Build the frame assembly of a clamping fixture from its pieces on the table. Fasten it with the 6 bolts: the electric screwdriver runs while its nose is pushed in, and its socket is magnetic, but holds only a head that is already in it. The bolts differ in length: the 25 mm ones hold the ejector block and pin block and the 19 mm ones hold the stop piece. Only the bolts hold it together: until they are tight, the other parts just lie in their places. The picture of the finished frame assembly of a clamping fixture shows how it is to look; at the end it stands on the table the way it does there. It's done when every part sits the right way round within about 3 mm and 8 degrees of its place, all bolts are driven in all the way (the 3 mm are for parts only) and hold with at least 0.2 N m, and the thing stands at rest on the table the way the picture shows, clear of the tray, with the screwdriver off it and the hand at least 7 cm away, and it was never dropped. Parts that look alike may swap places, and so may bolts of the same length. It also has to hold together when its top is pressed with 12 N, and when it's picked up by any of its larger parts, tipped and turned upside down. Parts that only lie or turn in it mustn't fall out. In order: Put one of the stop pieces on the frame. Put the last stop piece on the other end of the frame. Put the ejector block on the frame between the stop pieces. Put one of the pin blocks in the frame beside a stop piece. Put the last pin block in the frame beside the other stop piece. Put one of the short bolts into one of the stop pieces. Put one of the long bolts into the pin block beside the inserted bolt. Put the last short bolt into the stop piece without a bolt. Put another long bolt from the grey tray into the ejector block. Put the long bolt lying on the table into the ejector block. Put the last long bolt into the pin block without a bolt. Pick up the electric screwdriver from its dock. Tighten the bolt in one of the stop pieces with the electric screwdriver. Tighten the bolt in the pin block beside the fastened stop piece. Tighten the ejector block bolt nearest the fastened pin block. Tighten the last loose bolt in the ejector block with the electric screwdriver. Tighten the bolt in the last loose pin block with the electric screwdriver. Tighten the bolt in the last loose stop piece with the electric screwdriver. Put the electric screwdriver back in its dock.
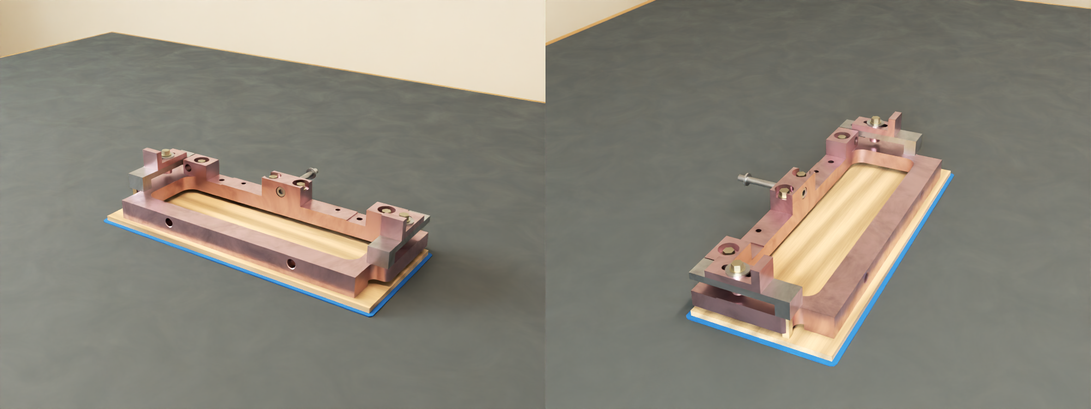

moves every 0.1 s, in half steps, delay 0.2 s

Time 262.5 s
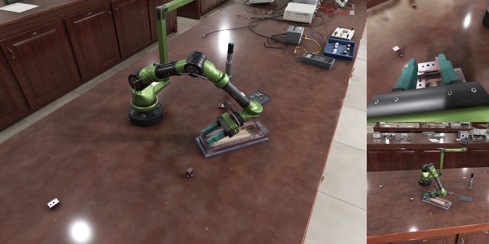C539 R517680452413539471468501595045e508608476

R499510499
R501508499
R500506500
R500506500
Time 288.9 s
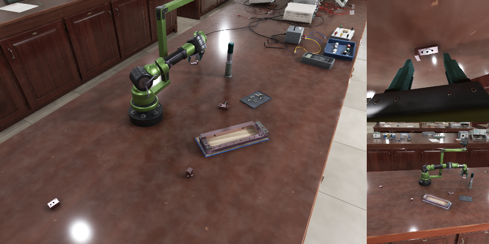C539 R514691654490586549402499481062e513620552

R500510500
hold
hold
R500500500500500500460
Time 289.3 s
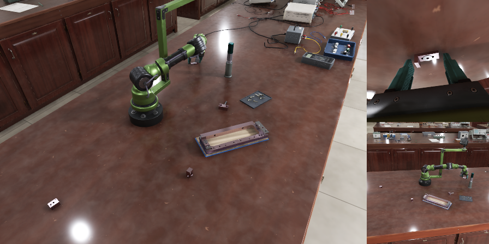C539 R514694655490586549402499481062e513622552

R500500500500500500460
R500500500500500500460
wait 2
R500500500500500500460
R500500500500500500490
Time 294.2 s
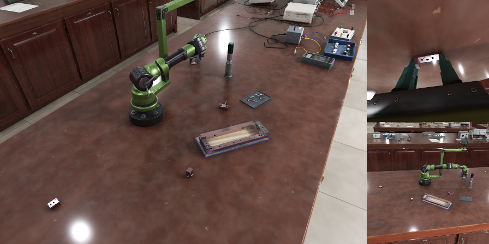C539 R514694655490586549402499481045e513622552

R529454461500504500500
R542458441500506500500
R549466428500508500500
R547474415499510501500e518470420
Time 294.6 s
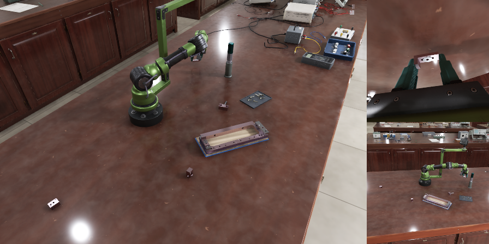C539 R518685648491586550401499483045e515615543

R543482411499510501500
R540488411497510500500
R536494413499510501500
R533498413500510500500
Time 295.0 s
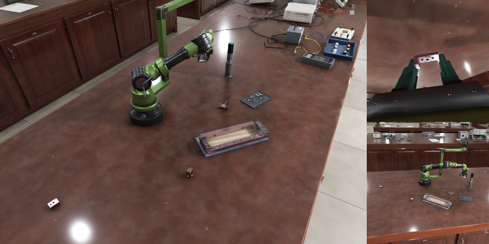C539 R527681633494586550401499489045e518610530

R530506410500510500500e499490422
R527516410499510501500
R523526414499510501500
R518534420500508500500
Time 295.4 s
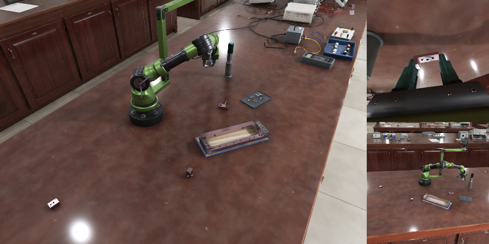C539 R534680613498586550400499497045e518606513

R511540433500506500500
R507544455500504500500
R505540474500504500500
R500532489
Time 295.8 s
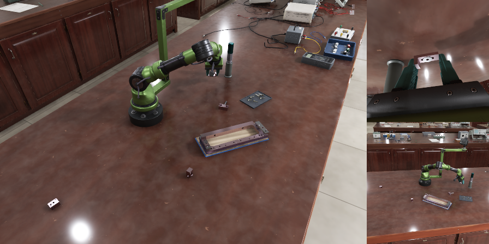C539 R538687596501586550400499503045e516606500

R498522496
R499516499
R499510499
hold
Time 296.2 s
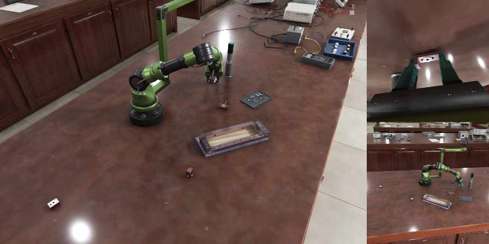C539 R538694593502586550400499505045e517608498

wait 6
R500506500500500500514
R500506500500500500508
hold
hold
hold
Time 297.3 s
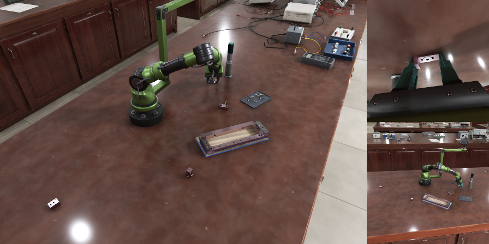C539 R538695593501586551400499505051e517608498

hold
hold
hold
hold
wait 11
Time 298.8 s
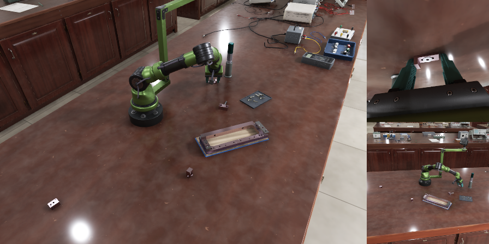C539 R538695593502586551400499505053e517608498

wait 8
R500504500
R499496499
R500486497499500501500
R500472500497502503500
R500462500499506504500
R499466501496512507500e492484500
R500478500492520512483
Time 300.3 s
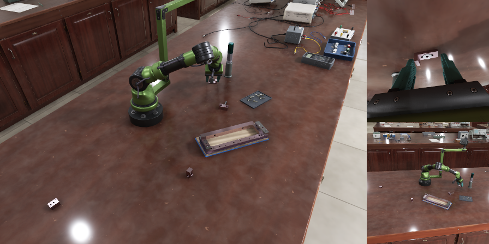C539 R538691592502587550400498507053e516605498

R500486500489526514500
R501490499489530514500
R501490499489532514500
R503492497489534514500
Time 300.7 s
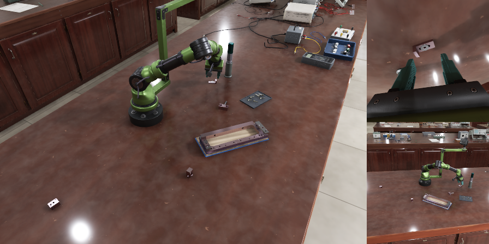C539 R538686592501590544403490523040e514601501

R501496499489532514500
R500496500489532514500
R501498499488532513500
R500498497489534512500
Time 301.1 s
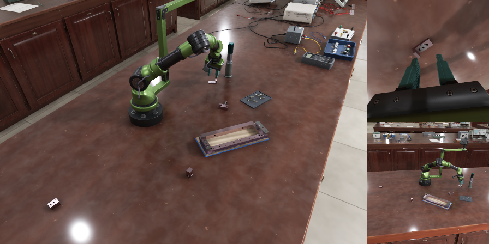C539 R539685592501593536413483547036e512597507

R500498497489534512500
R500498497488534510500
R501500499489534509500
R501502499489534509500e496498521
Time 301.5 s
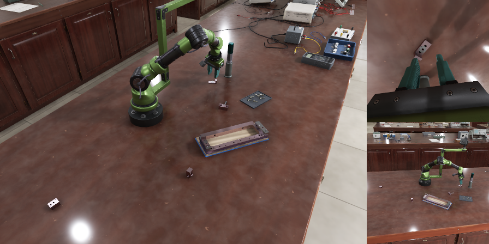C539 R539684592501596529427481566036e510595511

R501502499489534509500
R501502499487534507500
R500502497489534506500
R499502499489534506500
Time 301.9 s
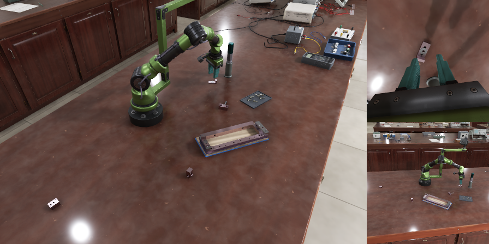C539 R539684591500598520448483584036e509594516

R500502500487534505500
R501502499489534503500
R503504497489534503500
R501504499489534503500
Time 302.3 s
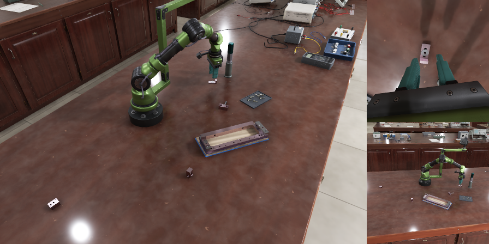C539 R539685591500599510476490596036e508593524

R499504499490528502500
R499502499492522500500
R501502499494516500500
R501502501497510500500
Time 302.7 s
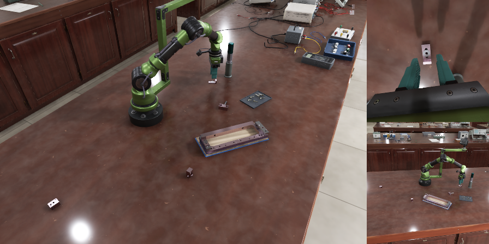C539 R539686590500600502499498600036e507593529

hold
R500500500500502500500
hold
hold
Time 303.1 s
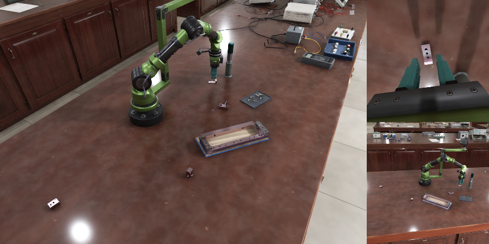C539 R540686590500600500505500600036e507593530

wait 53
R500502500
R499508499
R499516499
R499528499499500499500
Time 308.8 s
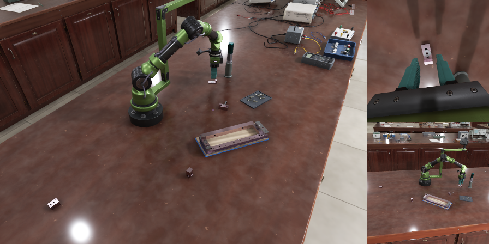C539 R540687590500600500506500600036e507593530

R497536500e514518502
R497534500
R500526500
R500520500
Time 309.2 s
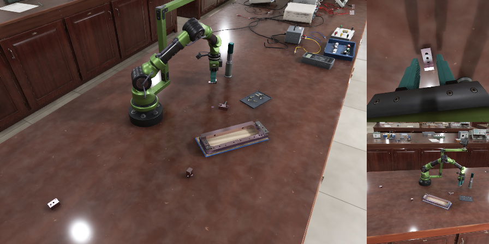C539 R539693590500600500506500600036e508595530

R500514500
hold
hold
R500500500500500500464
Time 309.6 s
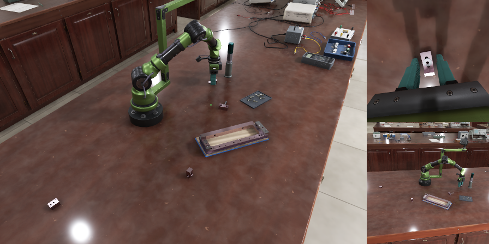C539 R539697590500600500506500600036e510598531

hold
hold
hold
hold
hold
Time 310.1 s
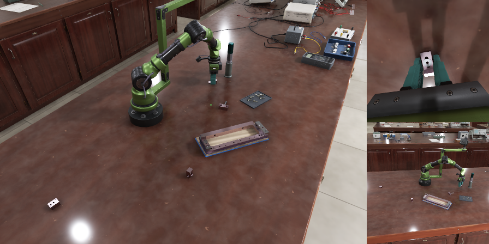C539 R539697590500600500506500600019e510598531

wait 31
R500494500
R500482500
R507464496500494500500
R518446487500488500500
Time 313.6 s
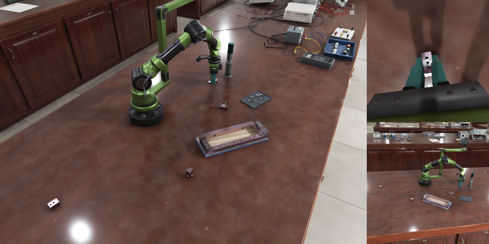C539 R539695590500600500506500600019e509597531

R535440472500480500500
R548444455500470500500
R555456445500464500500
R560466439500462500500
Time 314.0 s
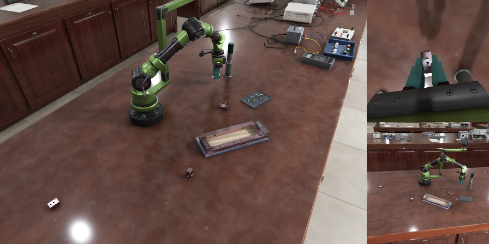C539 R546683584500600500490500600019e507593525

R559472435499462501500
R553476435499462501500
R549478434500462500500
R548480432500462500500e507506460
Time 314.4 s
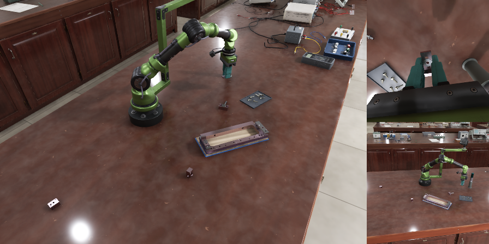C539 R558676571500600500463500593019e508593517

R546484431499462499500
R545486427499462499500
R542488424500462500500
R537492423500462500500
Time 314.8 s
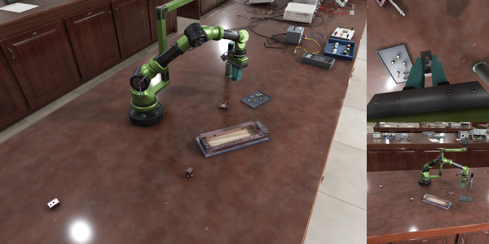C539 R568673555500600500438500579019e509594509

R534494420500462500500
R532494417500462500500
R529496417499462499500
R526500417499462499500
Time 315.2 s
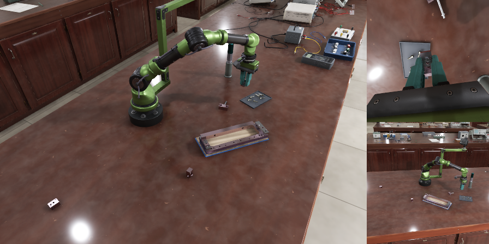C539 R576671538500600501419499558019e510595501

R526502417500462500500e503518462
R525502419499462501500
R522502419500462500500
R517506417500462500500
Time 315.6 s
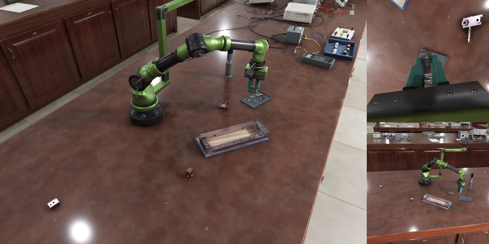C539 R581671522500600501407500536019e510597494

R513510413499462499500
R507512411499462499500
R504510408500462500500
R502508408500462500500
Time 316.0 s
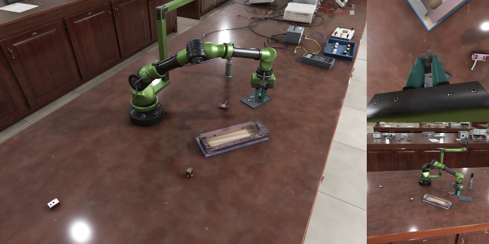C539 R584673501500600500400500505019e509601485

R500512412500464500500
R498516418500466500500
R492526432500470500500e492522465
R493534449499480499500
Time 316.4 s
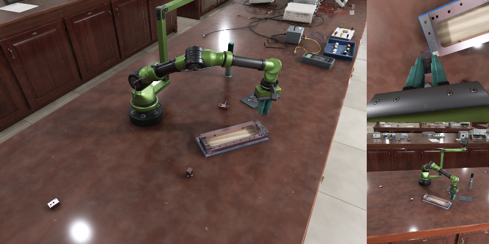C539 R584676482500600501402500478019e508605478

R496534472499488499500
R497526489
R499516499
hold
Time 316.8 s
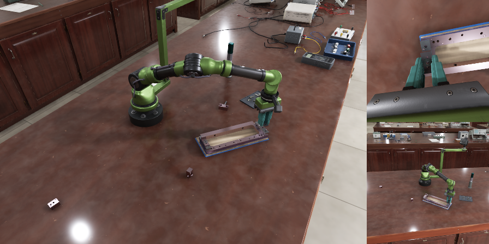C539 R583682475500600500405500468019e507608474

hold
hold
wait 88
R500504500
R500508500
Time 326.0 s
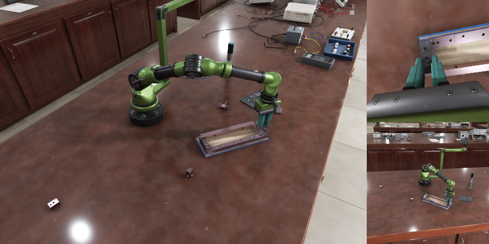C539 R583683475500600500405500468019e507608473

R500510500
R500510500
R500510500
R500508500
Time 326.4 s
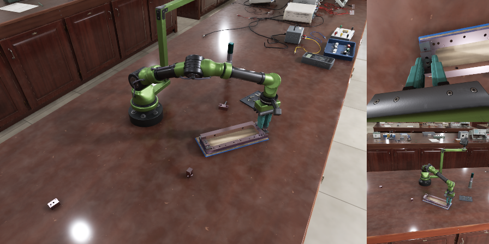C539 R583685475500600500405500468019e507609473

R500506500
R500506500
hold
hold
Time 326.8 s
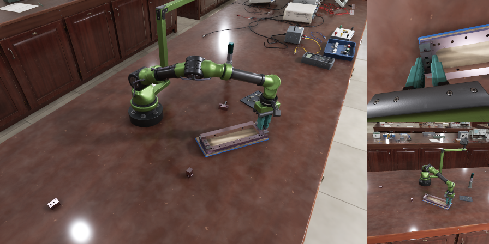C539 R583686475500600500405500468019e507610473

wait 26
R500504500500500500515
R500504500500500500508
hold
hold
hold
hold
hold
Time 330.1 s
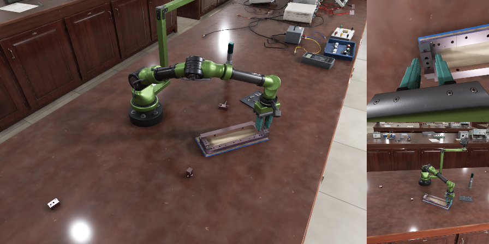C539 R583687475500600500405500468034e507610473

hold
hold
hold
hold
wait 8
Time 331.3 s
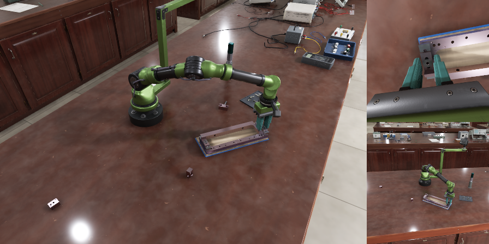C539 R583687475500600500405500468027e507610473

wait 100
R500498500
R500488500
R500476500
R499460504500502500500
R493450516501506501535
R483450542501514501500
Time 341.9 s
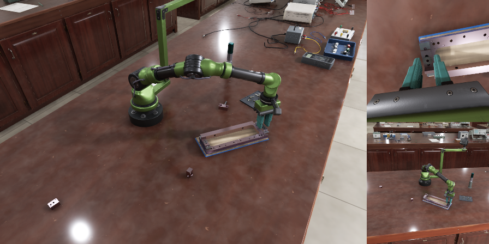C539 R583682475500600500405500469027e507608474

R471460566500520500500
R461472579499526501500e474454513
R456482585499530501500
R454492583500530500500
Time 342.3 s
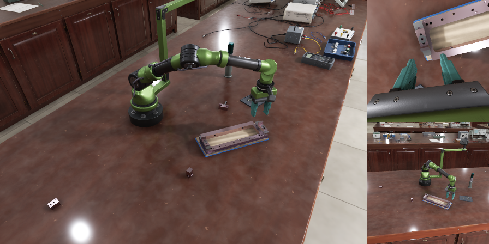C539 R577673488500600500402500482062e502598477

R451502581501532501500
R448508575501532501500
R444510571500532500500
R438514571500532500500
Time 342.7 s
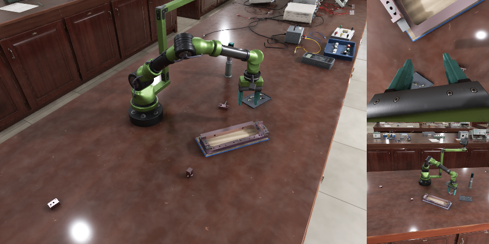C539 R568672503500600500400500503062e498592480

R438522571501532501500e484478517
R442530564501530501500
R448538550500526500500
R457540534500520500500
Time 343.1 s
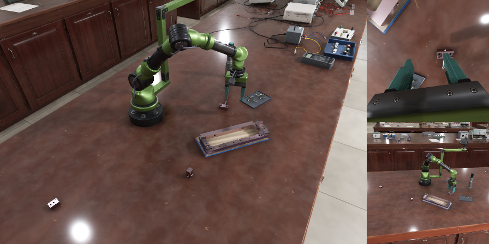C539 R553677520500600500404500529062e493585486

R471538519501512501500
R486530509501506501500
R496518504
R499508501
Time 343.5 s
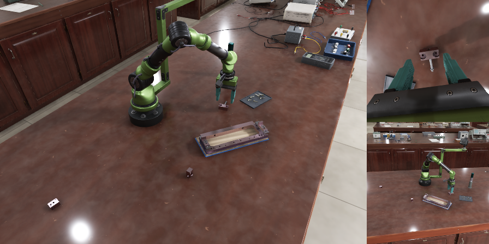C539 R547685525500600500408500539062e494584488

hold
hold
R500500500
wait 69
R500504500
R500508500
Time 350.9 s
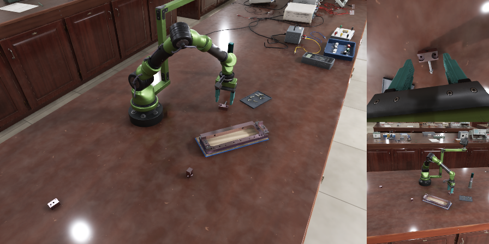C539 R547686525500600500408499539062e495585488

R500516500
R500522500
R500526500
R500528500
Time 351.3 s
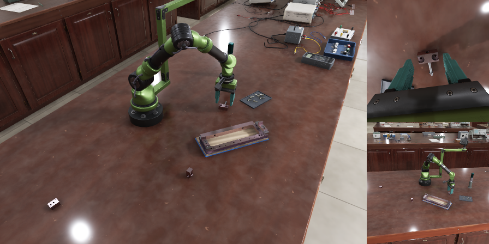C539 R547690525500600500408499539062e497586488

R501526501
R500520500
R500514500
R499510501
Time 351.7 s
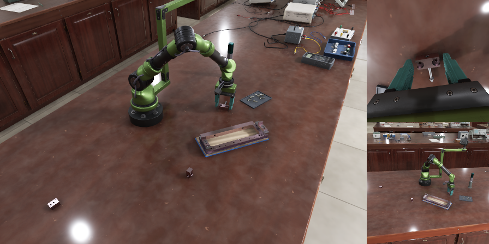C539 R547695525499600500408499539062e500589488

R499506501
hold
hold
R500500500500500500460
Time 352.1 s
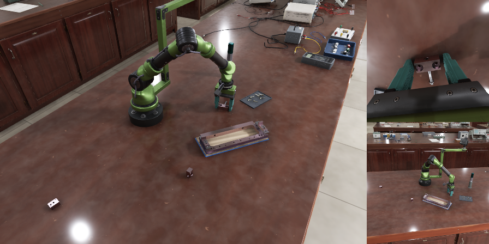C539 R547696526500600500408499539062e500589488

R500500500500500500460
R500500500500500500460
hold
R500500500500500500460
R500500500500500500490
R500500500500500500490
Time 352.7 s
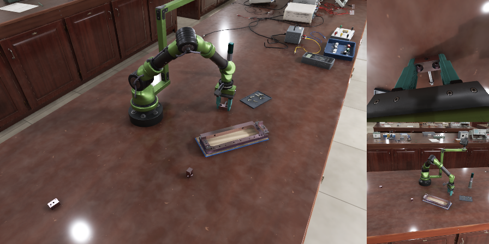C539 R547696526500600500408499539046e500589488

R500500500500500500490
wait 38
R500498500
R500490500
R499478499
R503462494500508500500e481486493
R508452486500518500500
R513452477500528500500
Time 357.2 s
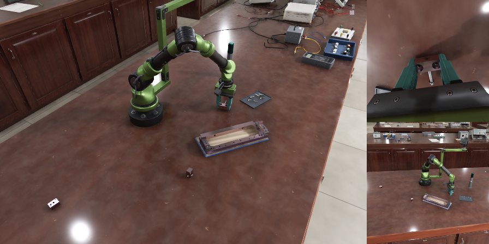C539 R546693525500600500408499539046e498587487

R513462471499536501500
R512470467499538501500
R512474464500538500500
R512478464500538500500
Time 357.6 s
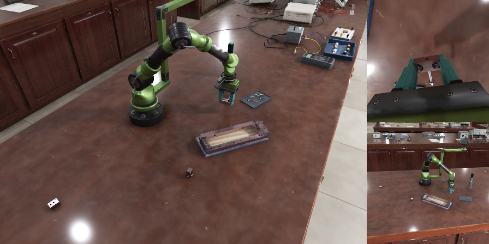C539 R549684520499600500419499559046e493584487

R512484464500538500500
R510486463499538499500
R510488463499538499500
R512488464500536500500
